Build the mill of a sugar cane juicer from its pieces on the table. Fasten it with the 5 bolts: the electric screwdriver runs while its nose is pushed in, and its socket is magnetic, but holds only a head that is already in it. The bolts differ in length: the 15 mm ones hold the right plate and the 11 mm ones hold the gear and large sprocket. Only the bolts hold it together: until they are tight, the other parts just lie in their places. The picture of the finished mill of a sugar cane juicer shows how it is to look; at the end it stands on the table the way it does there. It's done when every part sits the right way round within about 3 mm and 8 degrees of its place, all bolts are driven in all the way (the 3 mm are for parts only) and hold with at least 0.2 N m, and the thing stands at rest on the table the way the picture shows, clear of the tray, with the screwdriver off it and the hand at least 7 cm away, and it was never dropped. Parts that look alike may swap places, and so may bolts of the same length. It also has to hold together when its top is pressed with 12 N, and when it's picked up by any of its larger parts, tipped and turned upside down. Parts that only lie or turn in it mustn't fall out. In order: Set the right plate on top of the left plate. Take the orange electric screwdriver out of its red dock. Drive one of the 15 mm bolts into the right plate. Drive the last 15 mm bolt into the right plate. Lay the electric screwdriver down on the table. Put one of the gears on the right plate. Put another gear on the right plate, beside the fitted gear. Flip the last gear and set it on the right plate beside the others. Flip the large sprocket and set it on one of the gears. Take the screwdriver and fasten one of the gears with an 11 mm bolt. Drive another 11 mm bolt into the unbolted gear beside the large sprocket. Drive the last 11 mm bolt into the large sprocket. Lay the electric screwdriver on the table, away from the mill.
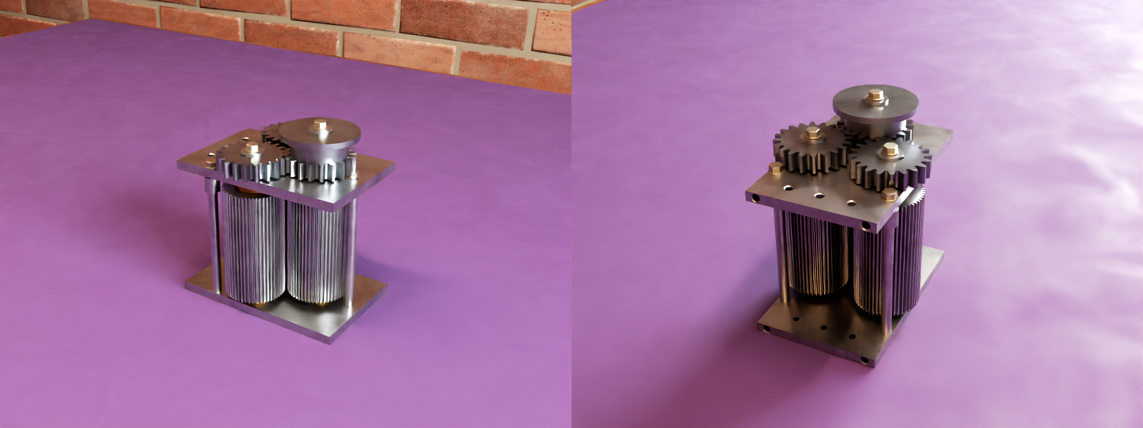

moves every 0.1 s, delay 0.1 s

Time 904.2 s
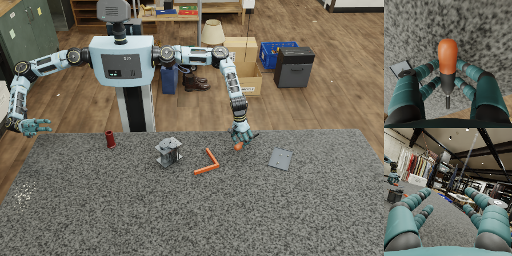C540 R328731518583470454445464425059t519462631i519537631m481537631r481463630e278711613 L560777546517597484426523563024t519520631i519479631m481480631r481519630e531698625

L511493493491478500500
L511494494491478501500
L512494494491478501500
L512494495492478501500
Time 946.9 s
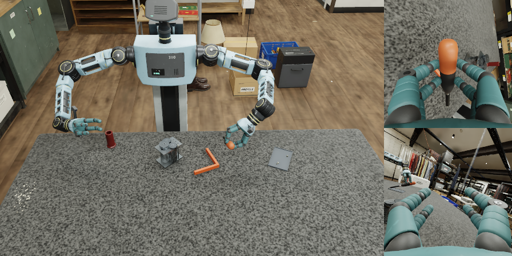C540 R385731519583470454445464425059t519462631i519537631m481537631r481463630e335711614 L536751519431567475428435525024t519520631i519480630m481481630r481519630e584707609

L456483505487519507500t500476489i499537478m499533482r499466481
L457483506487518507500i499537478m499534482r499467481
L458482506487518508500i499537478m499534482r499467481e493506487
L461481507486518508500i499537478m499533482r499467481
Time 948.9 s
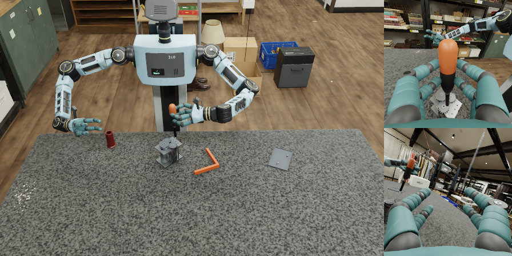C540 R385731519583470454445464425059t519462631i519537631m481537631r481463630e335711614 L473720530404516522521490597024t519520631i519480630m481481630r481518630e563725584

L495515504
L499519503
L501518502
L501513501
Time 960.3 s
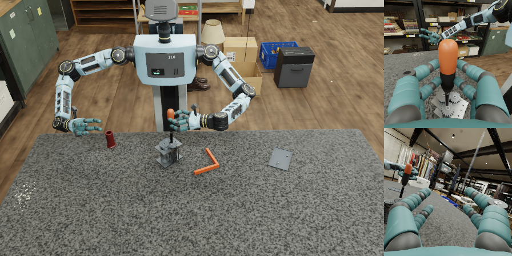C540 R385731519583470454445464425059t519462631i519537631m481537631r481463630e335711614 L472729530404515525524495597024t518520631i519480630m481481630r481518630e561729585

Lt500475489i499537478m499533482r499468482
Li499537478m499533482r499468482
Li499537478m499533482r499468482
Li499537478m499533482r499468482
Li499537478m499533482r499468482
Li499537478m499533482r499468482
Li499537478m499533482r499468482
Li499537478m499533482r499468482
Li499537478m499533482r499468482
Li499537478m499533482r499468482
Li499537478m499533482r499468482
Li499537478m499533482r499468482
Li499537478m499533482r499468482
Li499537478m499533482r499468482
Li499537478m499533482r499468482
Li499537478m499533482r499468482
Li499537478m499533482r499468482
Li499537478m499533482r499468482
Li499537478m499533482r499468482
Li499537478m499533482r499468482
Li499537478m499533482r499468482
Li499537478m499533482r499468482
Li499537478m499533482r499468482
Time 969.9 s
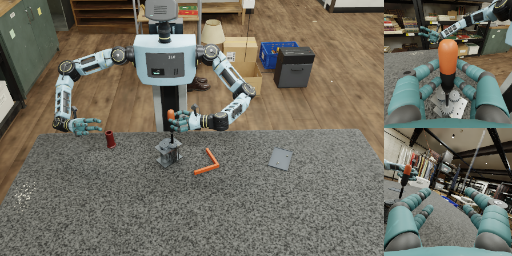C540 R385731519583470454445464425059t519462631i519537631m481537631r481463630e335711614 L472730530404516525524494597024t519520631i519480630m481481630r481518630e561729585

Li499537478m499533482r499468483
Li499537478m499533482r499468483
Li499537478m499533482r499468483
Li499537478m499533482r499468483
Li499537478m499533482r499468483
Li499537478m499533482r499468483
Li499537478m499533482r499468483
Li499537478m499533482r499468483
Li499537478m499533482r499468483
Li499537478m499533482r499468483
Li499537478m499533482r499468483
Li499537478m499533482r499468483
Li499537478m499533482r499468483
Li499537478m499533482r499468483
Li499537478m499533482r499468483
Li499537478m499533482r499468483
Li499537478m499533482r499468483
Li499537478m499533482r499468483
Li499537478m499533482r499468483
Li499537478m499533482r499468483
Li499537478m499533482r499468483
Li499537478m499533482r499468483
Li499537478m499533482r499468483
Li499537478m499533482r499468483
Li499537478m499533482r499468483
Li499537478m499533482r499468483
Li499537478m499533482r499468483
Li499537478m499533482r499468483
Li499537478m499533482r499468483
Li499537478m499533482r499468483
Li499537478m499533482r499468483
Li499537478m499533482r499468483
Li499537478m499533482r499468483
Li499537478m499533482r499468483
Li499537478m499533482r499468483
Li499537478m499533482r499468483
Li499537478m499533482r499468483
Li499537478m499533482r499468483
Li499537478m499533482r499468483
Li499537478m499533482r499468483
Li499537478m499533482r499468483
Li499537478m499533482r499468483
Li499537478m499533482r499468483
Li499537478m499533482r499468483
Li499537478m499533482r499468483
Li499537478m499533482r499468483
Li499537478m499533482r499468483
Li499537477m499533482r499468483
Li499537477m499533482r499468483
Li499537478m499533482r499468483
Li499537478m499533482r499468483
Li499537478m499533482r499468483
Li499537477m499533482r499468483
Li499537477m499533482r499468483
Li499537477m499533482r499468483
Li499537478m499533482r499468483
Li499537478m499533482r499468483
Li499537477m499533482r499468483
Li499537477m499533482r499468483
Li499537477m499533482r499468483
Li499537477m499533482r499468483
Li499537477m499533482r499468483
Li499537477m499533482r499468483
Li499537477m499533482r499468483
Li499537477m499533482r499468483
Li499537477m499533482r499468483
Li499537477m499533482r499468483
L500500501i499537477m499533482r499468483
L500498500i499537477m499533482r499468483
Li499537477m499533482r499468483
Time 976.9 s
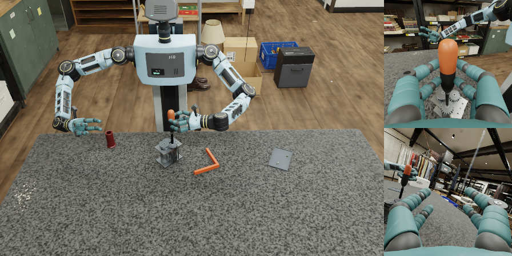C540 R385731519583470454445464425059t519462631i519537631m481537631r481463630e335711614 L473730530404516525524495597024t519520631i519480630m481481630r481518630e561729585

L501497500i499537477m499533482r499468483
L502497501i499537477m499533482r499468483
L502496502i499537477m499533482r499468483
Li499537477m499533482r499468483
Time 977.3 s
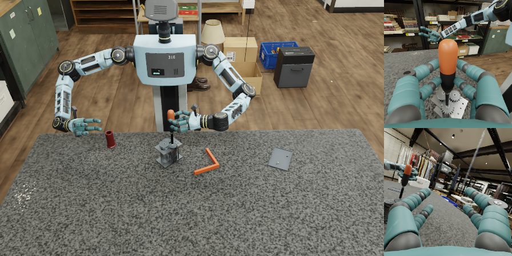C540 R385731519583470454445464425059t519462631i519537631m481537631r481463630e335710614 L473730530404516525524494597024t519520631i519480630m481481630r481518630e561729585

Li499537477m499533482r499468483
Li499537477m499533482r499468483
Li499537477m499533482r499468483
Li499537477m499533482r499468483
Li499537477m499533482r499468483
Li499537477m499533482r499468483
Li499537477m499533482r499468483
Li499537477m499533482r499468483
Li499537477m499533482r499468483
Li499537477m499533482r499468483
Li499537477m499533482r499468483
Li499537477m499533482r499468483
Li499537477m499533482r499468483
Li499537477m499533482r499468483
Li499537477m499533482r499468483
Li499537477m499533482r499468483
Li499537477m499533482r499468483
Li499537477m499533482r499468483
Li499537477m499533482r499468483
Li499537477m499533482r499468483
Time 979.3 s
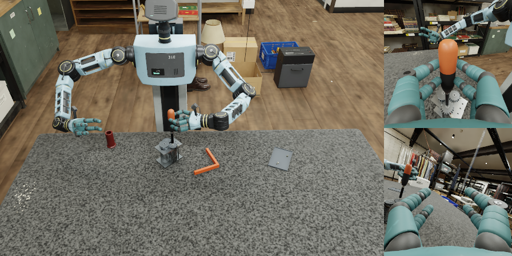C540 R385731519583470454445464425059t519462631i519537631m481537631r481463630e335711614 L473729530404516525524494597024t519520631i519480630m481481630r481518630e561729585

Li499537477m499533482r499468483
Li499537477m499533482r499468483
Li499537477m499533482r499468483
Li499537477m499533482r499468483
Li499537477m499533482r499468483
Li499537477m499533482r499468483
Li499537477m499533482r499468483
Li499537477m499533482r499468483
Li499537477m499533482r499468483
Li499537477m499533482r499468483
Li499537477m499533482r499468483
Li499537477m499533482r499468483
Li499537477m499533482r499468483
Li499537477m499533482r499468483
Li499537477m499533482r499468483
Li499537477m499533482r499468483
Li499537477m499533482r499468483
Li499537477m499533482r499468483
Li499537477m499533482r499468483
Li499537477m499533482r499468483
Li499537477m499533482r499468483
Li499537477m499533482r499468483
Li499537477m499533482r499468483
Li499537477m499533482r499468483
Li499537477m499533482r499468483
Li499537477m499533482r499468483
Li499537477m499533482r499468483
Li499537477m499533482r499468483
Li499537477m499533482r499468483
Li499537477m499533482r499468483
Li499537477m499533482r499468483
Li499537477m499533482r499468483
Li499537477m499533482r499468483
Li499537477m499533482r499468483
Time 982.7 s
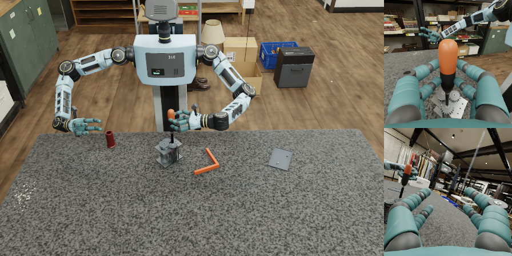C540 R385731519583470454445464425059t519462631i519537631m481537631r481463630e335711614 L473729530404516525524494597024t519520631i519480630m481481630r481518630e561729585

Li499537477m499533482r499468483
Li499537477m499533482r499468483
Li499537477m499533482r499468483
Li499537477m499533482r499468483
Li499537477m499533482r499468483
Li499537477m499533482r499468483
Li499537477m499533482r499468483
Li499537477m499533482r499468483
Li499537477m499533482r499468483
Li499537477m499533482r499468483
Li499537477m499533482r499468483
Li499537477m499533482r499468483
Li499537477m499533482r499468483
Li499537477m499533482r499468483
Li499537477m499533482r499468483
Li499537477m499533482r499468483
Li499537477m499533482r499468483
Li499537477m499533482r499468483
Li499537477m499533482r499468483
Li499537477m499533482r499468483
Li499537477m499533482r499468483
Li499537477m499533482r499468483
Li499537477m499533482r499468483
Li499537477m499533482r499468483
Li499537477m499533482r499468483
Li499537477m499533482r499468483
Li499537477m499533482r499468483
Li499537477m499533482r499468483
Li499537477m499533482r499468483
Li499537477m499533482r499468483
Li499537477m499533482r499468483
Li499537477m499533482r499468483
Li499537477m499533482r499468483
Li499537477m499533482r499468483
Li499537477m499533482r499468483
Li499537477m499533482r499468483
Li499537477m499533482r499468483
Li499537477m499533482r499468483
Li499537477m499533482r499468483
L501500501i499537477m499533482r499468483
Li499537477m499533482r499468483
L501501501i499537477m499533482r499468483
L501502501i499537477m499533482r499468483
L501502501i499537477m499533482r499468483
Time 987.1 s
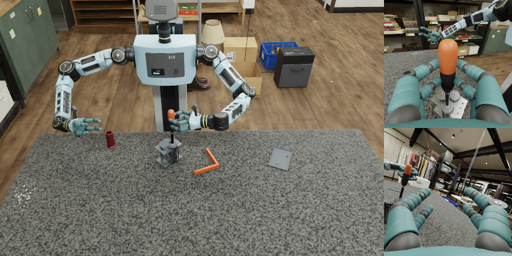C540 R385731519583470454445464425059t519462631i519537631m481537631r481463630e335711614 L473730530404516525524494597024t519520631i519480630m481481630r481518630e561729585

L501502501i499537477m499533482r499468483
L501502501i499537477m499533482r499468483
Li499537477m499533482r499468483
Li499537477m499533482r499468483
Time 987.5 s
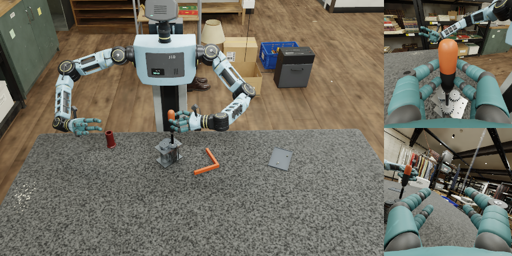C540 R385731519583470454445464425059t519462631i519537631m481537631r481463630e335711614 L473730530404516525524495597024t519520631i519480630m481481630r481518630e561729585

Li499537477m499533482r499468483
Li499537477m499533482r499468483
Li499537477m499533482r499468483
Li499537477m499533482r499468483
Li499537477m499533482r499468483
Li499537477m499533482r499468483
Li499537477m499533482r499468483
Li499537477m499533482r499468483
Li499537477m499533482r499468483
Li499537477m499533482r499468483
Li499537477m499533482r499468483
Li499537477m499533482r499468483
Li499537477m499533482r499468483
Li499537477m499533482r499468483
Li499537477m499533482r499468483
Li499537477m499533482r499468483
Li499537477m499533482r499468483
Li499537477m499533482r499468483
Li499537477m499533482r499468483
Li499537477m499533482r499468483
Li499537477m499533482r499468483
Li499537477m499533482r499468483
Li499537477m499533482r499468483
Li499537477m499533482r499468483
Li499537477m499533482r499468483
Li499537477m499533482r499468483
Li499537477m499533482r499468483
Li499537477m499533482r499468483
Li499537477m499533482
Li499537477m499533482
Li499537477m499533482
Li499537477m499533482
Li499537477m499533482r499468484
Li499537477m499533482r499468484
Li499537477m499533482
Li499537477m499533482r499468483
Li499537477m499533482r499468483
Li499537477m499533482r499468483
Li499537477m499533482r499468483
Li499537477m499533482r499468483
Li499537477m499533482r499468483
Li499537477m499533482r499468483
Li499537477m499533482r499468483
Li499537477m499533482r499468483
Li499537477m499533482r499468483
Li499537477m499533482r499468483
Lm499533482r499468483
Lm499533482r499468483
Lm499533482r499468483
Lm499533482r499468483
Lm499533482r499468483
Lm499533482r499468483
Lm499533482r499468483
Lm499533482r499468483
Lm499533482r499468483
Lm499533482r499468483
Lm499533482r499468483
Lm499533482r499468483
Lr499468483
Lr499468483
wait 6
L500500501
L501499501
L501498501
L501497502
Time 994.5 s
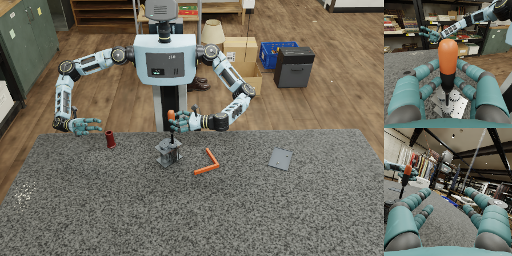C540 R385731519583470454445464425059t519462631i519537631m481537631r481463630e335711614 L473730530404516525524495597024t519520631i519480630m481481630r481518630e561729585

L501497502
hold
L501497502
L501498502
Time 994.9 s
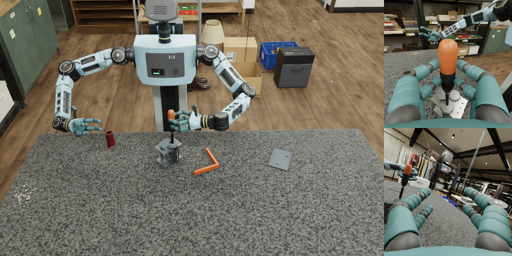C540 R385731519583470454445464425059t519462631i519537631m481537631r481463630e335711614 L473730530404516525524494597024t519520631i519480630m481481630r481518630e561729585

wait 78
Lm500533483
hold
hold
hold
hold
hold
hold
hold
hold
hold
hold
hold
L501500501
L500501501
hold
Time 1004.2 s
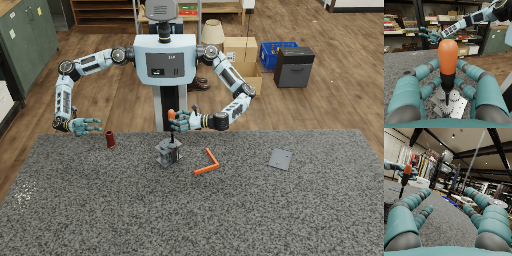C540 R385731519583470454445464425059t519462631i519537631m481537631r481463630e335711614 L473730530404516525524494597024t519520631i519480630m481481630r481518630e561729585

L500501501
L500501501
L501502501
hold
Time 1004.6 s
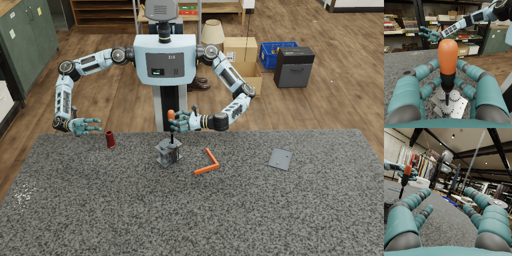C540 R385731519583470454445464425059t519462631i519537631m481537631r481463630e335710614 L473730530404516525524495597024t519520631i519480630m481481630r481518630e561729585

hold
hold
hold
L500501501
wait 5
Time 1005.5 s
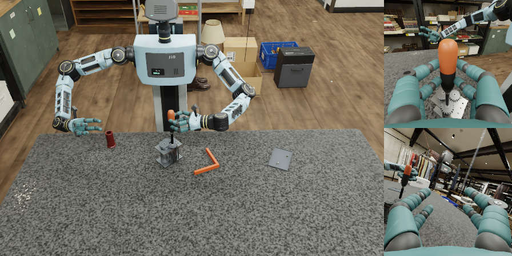C540 R385731519583470454445464425059t519462631i519537631m481537631r481463630e335711614 L473730530404516525524495597024t519520631i519480630m481481630r481518630e561729585

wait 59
L501499501
L501498501
L501497501
L501496501
hold
L502497501
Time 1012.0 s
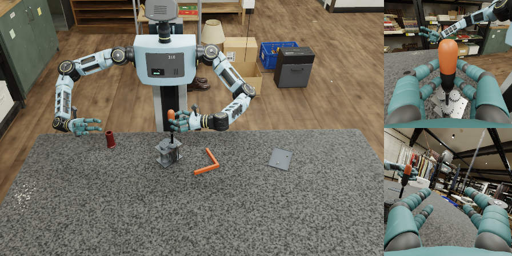C540 R385731519583470454445464425059t519462631i519537631m481537631r481463630e335711614 L473730530404516525524494597024t519520631i519480630m481481630r481518630e561729585

hold
hold
hold
hold
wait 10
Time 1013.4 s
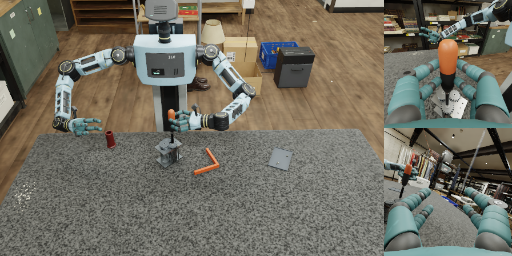C540 R385731519583470454445464425059t519462631i519537631m481537631r481463630e335711614 L473729530404516525524494597024t519520631i519480630m481481630r481518630e561729585

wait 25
Li500537478
hold
hold
hold
hold
hold
hold
hold
hold
hold
hold
hold
hold
hold
hold
hold
hold
hold
hold
hold
hold
hold
hold
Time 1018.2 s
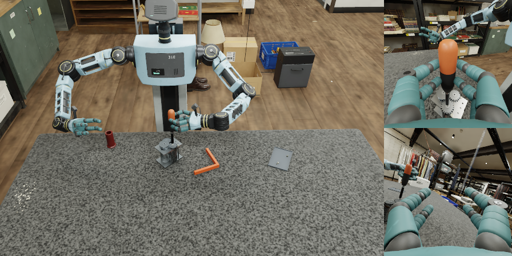C540 R385731519583470454445464425059t519462631i519537631m481537631r481463630e335711614 L473729530404516525524494597024t519520631i519480630m481481630r481518630e561729585

hold
hold
hold
hold
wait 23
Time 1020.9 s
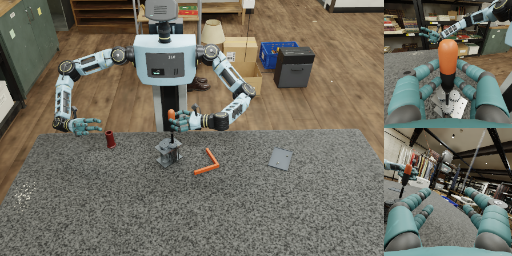C540 R385731519583470454445464425059t519462631i519537631m481537631r481463630e335711614 L473729530404516525524494597024t519520631i519480630m481481630r481518630e561729585

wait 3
L501500502
L500501502
L500502501
L501502501
L501502501
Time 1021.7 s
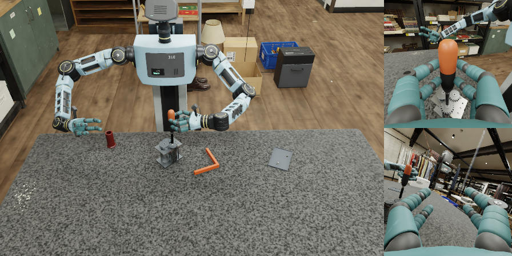C540 R385731519583470454445464425059t519462631i519537631m481537631r481463630e335711614 L473730530404516525524494597024t519520631i519480630m481481630r481518630e561729585

hold
L501501501
hold
hold
hold
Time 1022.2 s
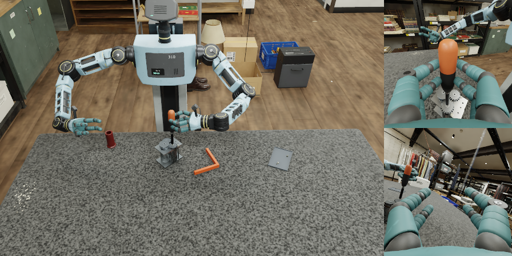C540 R385731519583470454445464425059t519462631i519537631m481537631r481463630e335711614 L473730530404516525524495597024t519520631i519480630m481481630r481518630e561729585

Lr500468482
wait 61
L501500501
L501499501
L501498501
hold
L501497501
L501497502
L501497503
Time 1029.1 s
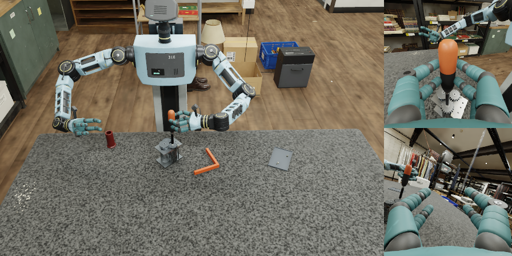C540 R385731519583470454445464425059t519462631i519537631m481537631r481463630e335711614 L473730530404516525524494597024t519520631i519480630m481481630r481518630e561729585

hold
hold
hold
L500499501
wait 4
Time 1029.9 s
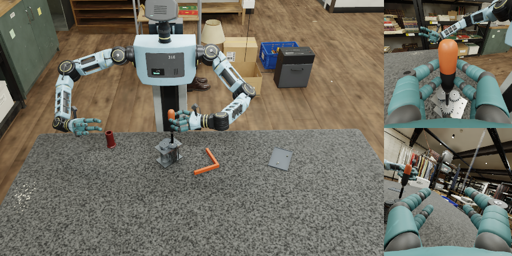C540 R385731519583470454445464425059t519462631i519537631m481537631r481463630e335711614 L473730530404516525524494597024t519520631i519480630m481481630r481518630e561729585

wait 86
L501500501
hold
L501501501
L501501501
L502502501
L502502501
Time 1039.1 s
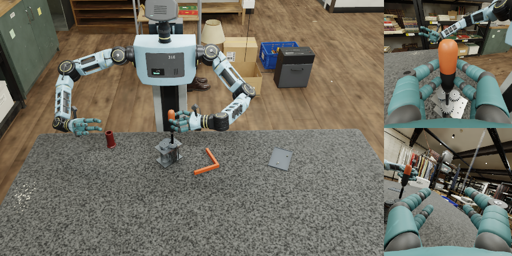C540 R385731519583470454445464425059t519462631i519537631m481537631r481463630e335711614 L473730530404516525524494597024t519520631i519480630m481481630r481518630e561729585

hold
hold
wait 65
L500501502
L500502502e501498499
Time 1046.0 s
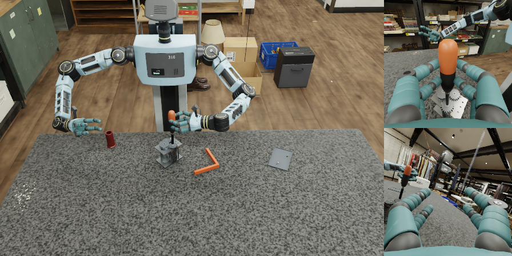C540 R385731519583470454445464425059t519462631i519537631m481537631r481463630e335711614 L473731530404516525524494597024t519520631i519480630m481481630r481518630e561730585

L500503502
L501502501
L501501501
L501502502
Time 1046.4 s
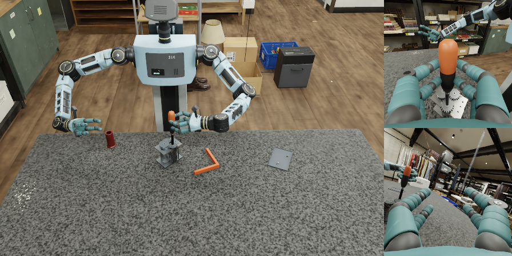C540 R385731519583470454445464425059t519462631i519537631m481537631r481463630e335711614 L473732530404516525524495597024t519520631i519480630m481481630r481518630e561729586

L500503502
L500503501r501468483
L501503500
hold
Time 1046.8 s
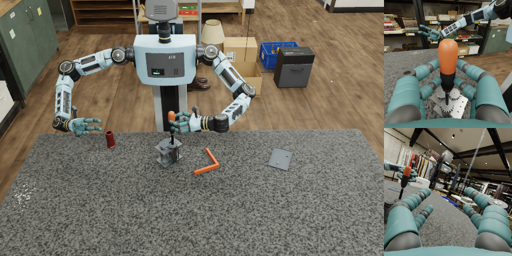C540 R385731519583470454445464425059t519462631i519537631m481537631r481463630e335711614 L473732530404516525524495597024t519520631i519480630m481481630r481518630e561729586

L501503501
hold
L500504501
hold
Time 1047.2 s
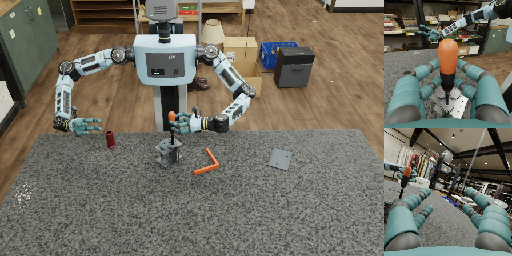C540 R385731519583470454445464425059t519462631i519537631m481537631r481463630e335711614 L473733530404516525524495597024t519520631i519480630m481481630r481518630e561729586

L500504501
hold
L500504501
hold
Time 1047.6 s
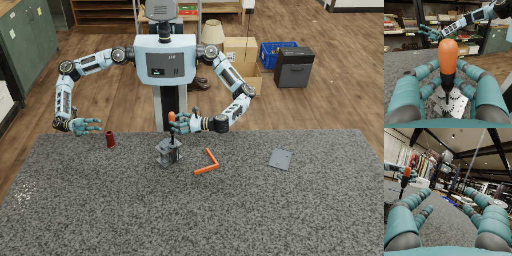C540 R385731519583470454445464425059t519462631i519537631m481537631r481463630e335711614 L473733530404516525524495597024t519520631i519480630m481481630r481518630e561730586

L500504501
hold
L500504501
L501504501r501468483
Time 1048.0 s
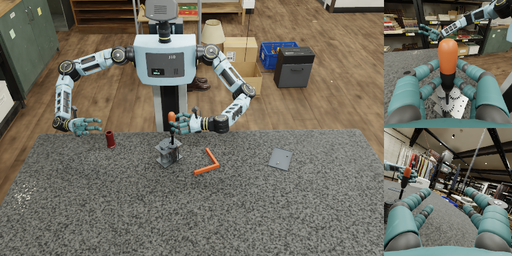C540 R385731519583470454445464425059t519462631i519537631m481537631r481463630e335711614 L473733530404516525524495597024t519520631i519480630m481481630r481518630e561730586

Lr501468483
L501504502r501468483
Lr501468483
Lr501468483
